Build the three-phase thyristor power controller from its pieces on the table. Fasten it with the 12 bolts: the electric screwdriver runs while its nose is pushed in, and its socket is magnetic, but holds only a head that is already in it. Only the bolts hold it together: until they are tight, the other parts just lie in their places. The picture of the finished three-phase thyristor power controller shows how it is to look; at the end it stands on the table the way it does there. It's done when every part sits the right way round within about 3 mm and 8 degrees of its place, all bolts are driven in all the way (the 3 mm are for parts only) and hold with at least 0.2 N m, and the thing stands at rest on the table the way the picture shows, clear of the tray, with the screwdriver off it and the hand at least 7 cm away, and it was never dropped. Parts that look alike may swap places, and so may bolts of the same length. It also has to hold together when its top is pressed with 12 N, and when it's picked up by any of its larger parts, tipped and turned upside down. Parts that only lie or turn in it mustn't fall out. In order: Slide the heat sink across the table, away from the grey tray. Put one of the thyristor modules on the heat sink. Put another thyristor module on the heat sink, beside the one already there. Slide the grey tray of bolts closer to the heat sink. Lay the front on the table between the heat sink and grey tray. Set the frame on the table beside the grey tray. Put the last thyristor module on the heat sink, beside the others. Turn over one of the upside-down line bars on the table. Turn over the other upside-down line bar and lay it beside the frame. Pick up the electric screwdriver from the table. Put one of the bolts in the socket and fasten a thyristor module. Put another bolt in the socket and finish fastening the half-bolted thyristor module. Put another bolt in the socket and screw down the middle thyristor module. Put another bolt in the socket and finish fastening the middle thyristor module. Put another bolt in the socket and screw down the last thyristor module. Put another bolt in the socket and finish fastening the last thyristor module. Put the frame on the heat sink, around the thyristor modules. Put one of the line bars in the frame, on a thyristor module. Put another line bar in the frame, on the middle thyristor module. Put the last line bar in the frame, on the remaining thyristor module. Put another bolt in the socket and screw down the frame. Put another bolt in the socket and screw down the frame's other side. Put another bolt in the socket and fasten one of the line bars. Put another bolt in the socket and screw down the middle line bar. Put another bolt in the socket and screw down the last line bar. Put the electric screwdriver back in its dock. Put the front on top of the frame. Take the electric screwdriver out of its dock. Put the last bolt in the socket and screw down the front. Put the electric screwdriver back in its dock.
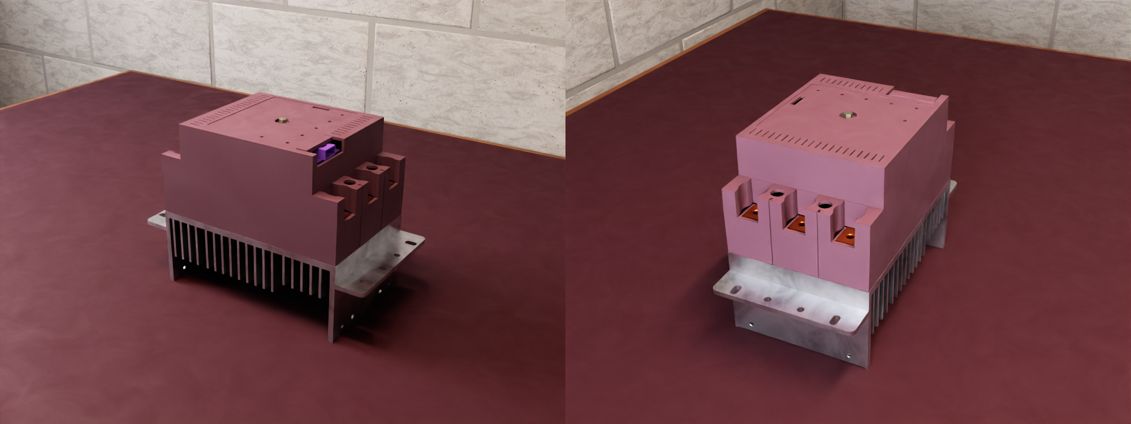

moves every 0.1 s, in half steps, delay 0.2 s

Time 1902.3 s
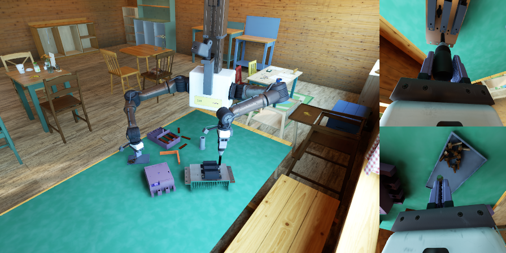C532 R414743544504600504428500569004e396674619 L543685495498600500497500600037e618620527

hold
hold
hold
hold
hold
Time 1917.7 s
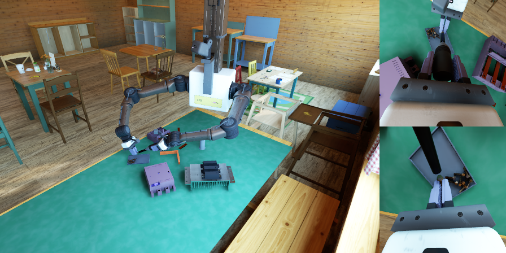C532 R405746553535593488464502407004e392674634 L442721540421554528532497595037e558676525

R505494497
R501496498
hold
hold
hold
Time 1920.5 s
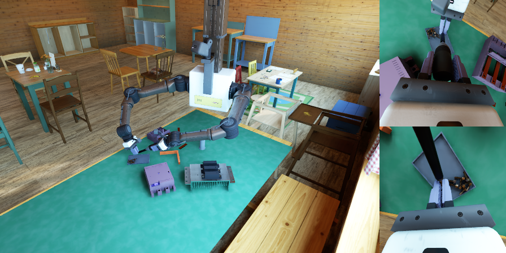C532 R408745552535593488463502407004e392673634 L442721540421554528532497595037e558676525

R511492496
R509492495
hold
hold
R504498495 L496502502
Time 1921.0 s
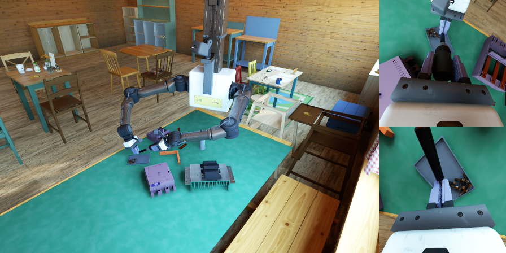C532 R409744552534593489463502407004e392673634 L442720539421554528532497595037e558675524

R505498497
hold
R506496499
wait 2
R501498498
R500498497
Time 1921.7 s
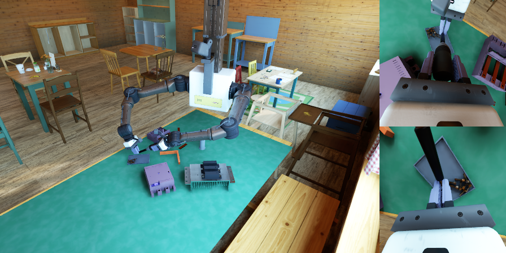C532 R409744552534593489463502407004e392673634 L442721539421554529532497595037e558676524

hold
R501498498
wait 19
R504500498500500500514
R504500498500500500508
hold
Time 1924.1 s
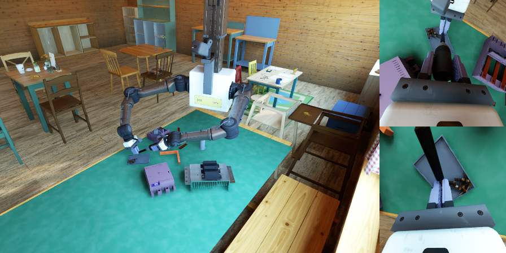C532 R409744552534593489463502407004e392673634 L442721539421554528532497595037e558676525

R497500500 L507492498
R490506502 L519484493
R485510506 L541474479497500495500
R485512506 L558468468492502485500
R483510504 L570462459488502480500e544422475
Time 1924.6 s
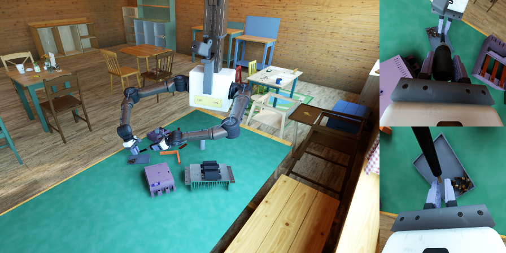C532 R408745552534593489463502407012e392673634 L444719539421554528532497595037e560674524

R485506503500502500500e499500502 L577458454488504474500
R486502501505508504503 L583458450486504473500
R484500497509516508500 L583456447485504472500
R485502493512522510500 L583460447486504470500
R486496491514524511497 L585454448486506470500e545434499
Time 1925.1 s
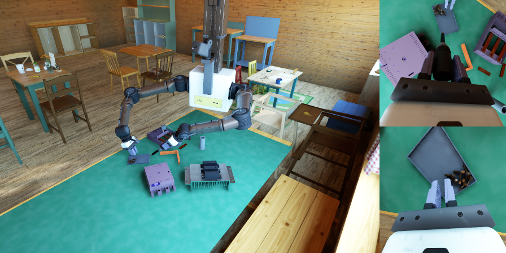C532 R404747553533594489461503408012e392674634 L462710529433571524534500594037e572656518

R488496493514524511500 L586454449487506471500
R487496494513524513500 L585454448487506471500
R488496493513524513500 L582456448486506470500e535446505
R488496493513524513505 L582456448486506470500
R486496491510524513500 L583454447487504471500
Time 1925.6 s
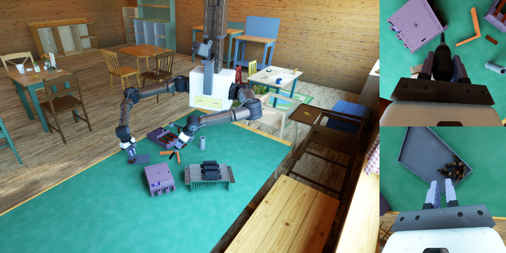C532 R401746552522597494442508419015e392673631 L484699516456588516539503592037e584641517

R486496491508526515500 L586456447489506470500e531454510
R486496491508526515500 L587452448489506470500
R486496491507524514500 L587452445489506470500
R486498491507524514500 L576462449489504473500
R488496493507524514500 L562478460491504477500e511476509
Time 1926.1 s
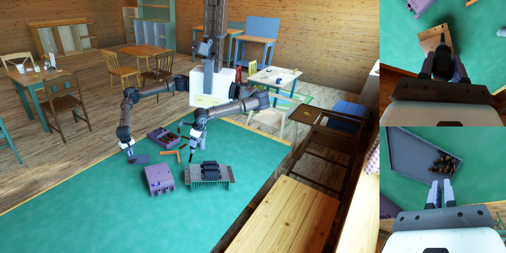C532 R397745549507600500423506437010e393670626 L508687501484599506545502589037e592628520

R489496494505522512500 L538500477494504485500
R491496495505516509500 L515518492
R494498498503510505500 L503520500
hold
hold
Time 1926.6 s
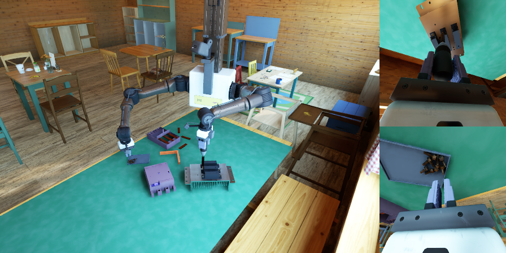C532 R395744548498600505412500452010e394670622 L519686494498600501547500588037e595624521

L500498500
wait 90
R500496500500498500505
R503480500501484498500
R504460501503468497500
R504442501502450494500
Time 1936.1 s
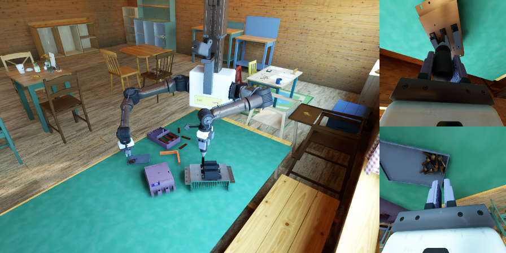C532 R394744548497600505412500452010e394670622 L519687494498600501547500588037e596625521

R503432500502438491500e494468508
R506434499503432490497
R508442499503430490500
R510452500502432488500
R509458502502432488507
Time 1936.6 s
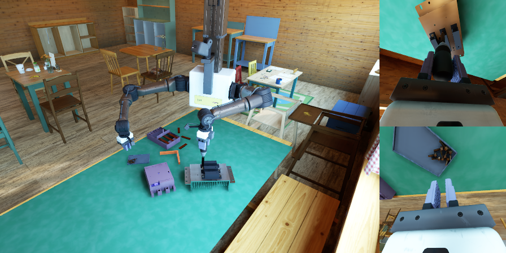C532 R395731548500600507437505422015e393663624 L519687494498600501547500588037e596625521

R506462502500430487500
R507464501500430487500e500484497
R507468501500432487500
R507470501499432486500
R507474501497432485500
